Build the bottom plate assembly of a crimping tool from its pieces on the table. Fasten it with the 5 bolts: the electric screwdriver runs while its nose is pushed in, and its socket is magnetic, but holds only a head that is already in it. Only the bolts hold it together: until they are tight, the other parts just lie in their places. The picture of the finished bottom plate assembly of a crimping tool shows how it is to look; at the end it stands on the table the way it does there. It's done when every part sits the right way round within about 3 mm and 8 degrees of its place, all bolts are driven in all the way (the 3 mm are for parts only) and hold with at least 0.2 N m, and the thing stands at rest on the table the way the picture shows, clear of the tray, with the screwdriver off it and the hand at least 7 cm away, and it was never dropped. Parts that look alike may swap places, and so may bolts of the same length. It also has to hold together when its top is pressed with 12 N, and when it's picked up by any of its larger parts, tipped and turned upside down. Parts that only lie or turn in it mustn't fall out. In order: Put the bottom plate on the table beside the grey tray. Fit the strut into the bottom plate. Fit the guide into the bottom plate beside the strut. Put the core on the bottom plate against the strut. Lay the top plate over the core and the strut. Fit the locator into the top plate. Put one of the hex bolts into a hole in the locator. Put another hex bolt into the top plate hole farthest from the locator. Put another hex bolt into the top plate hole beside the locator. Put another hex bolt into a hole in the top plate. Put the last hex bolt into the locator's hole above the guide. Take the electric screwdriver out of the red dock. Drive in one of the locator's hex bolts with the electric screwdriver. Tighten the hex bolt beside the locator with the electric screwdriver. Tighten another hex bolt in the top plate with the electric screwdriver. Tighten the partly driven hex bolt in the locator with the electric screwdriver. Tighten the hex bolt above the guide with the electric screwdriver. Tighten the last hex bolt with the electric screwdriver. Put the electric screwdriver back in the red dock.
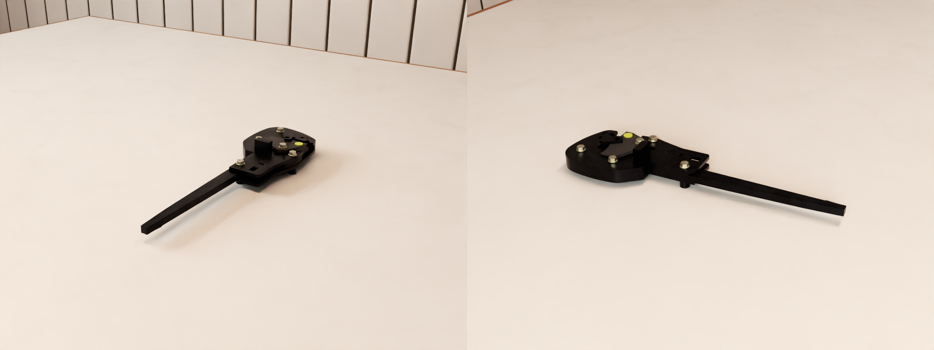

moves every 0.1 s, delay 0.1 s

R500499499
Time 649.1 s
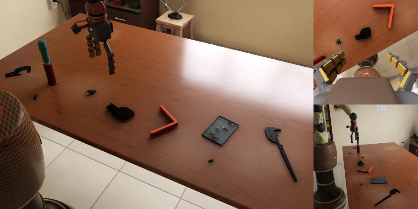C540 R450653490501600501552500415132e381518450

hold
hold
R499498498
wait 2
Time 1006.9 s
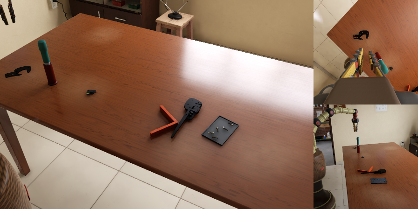C540 R329647580499600500590501543018e336576474

B484521500
B486518500
B489516500
B491513500
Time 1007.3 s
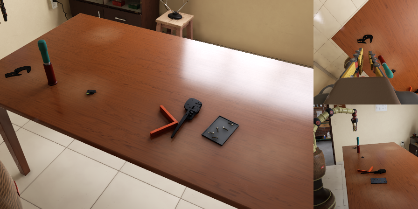C540 R320647583499600500590501543018e327576478

B493510500
B495506500
B497503500
hold
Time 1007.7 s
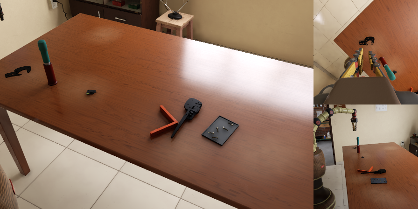C540 R316647585499600500590501543018e324576479

hold
hold
hold
hold
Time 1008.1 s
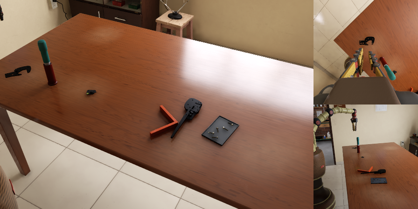C540 R316647585499600500590501543018e323576479

hold
hold
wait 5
R500499498
R500502498
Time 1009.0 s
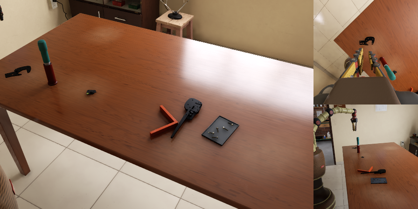C540 R316647585499600500590501543018e323576479

R500508498
R500516498
R500524497
R500530498
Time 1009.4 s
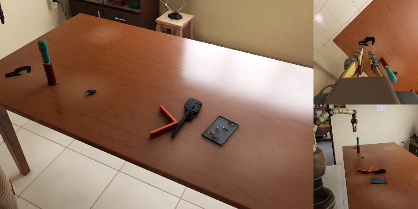C540 R316654584499600500590501543018e323577479

R500532498
R500534498
R500535498
R500534498
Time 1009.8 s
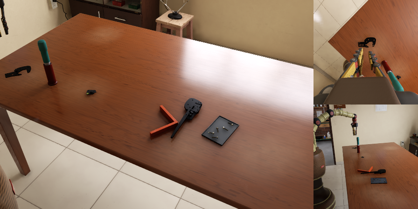C540 R316668585499600500590501543018e323580481

R500534498
R500532498
R500533497
R500534498
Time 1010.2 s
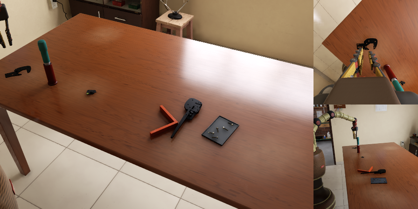C540 R317683584499600500590501543018e323585483

R500535498
R500535499
R499532499
R499529498
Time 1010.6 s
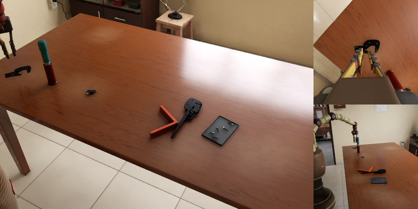C540 R317698584499600500590501543018e323591487

R499524498
R500516498
R500509498
hold
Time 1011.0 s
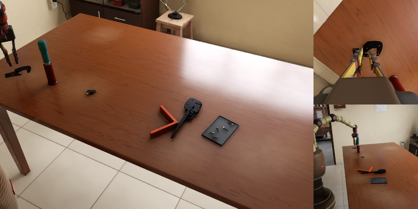C540 R317707584499600500590501543018e323594488

hold
hold
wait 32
R500501499
R500505499501499499500
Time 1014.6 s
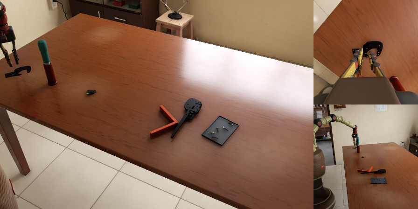C540 R317707584499600500590501543018e323595488

R499511498
R498515498
R498517498
R499515499
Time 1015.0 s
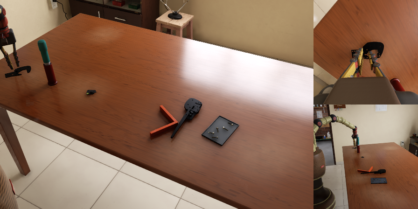C540 R316713584500600501590500544018e322598490

R499510498
R500505498
hold
hold
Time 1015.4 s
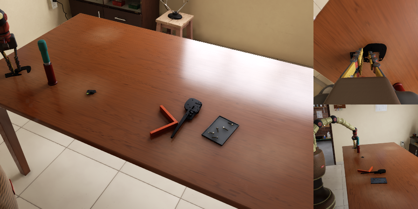C540 R316717584500600501590500544018e322600490

R499498499
hold
hold
hold
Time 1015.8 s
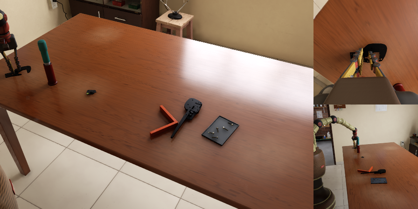C540 R316717584500600501590500544018e322600490

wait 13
R500498499500500500482
hold
hold
hold
hold
hold
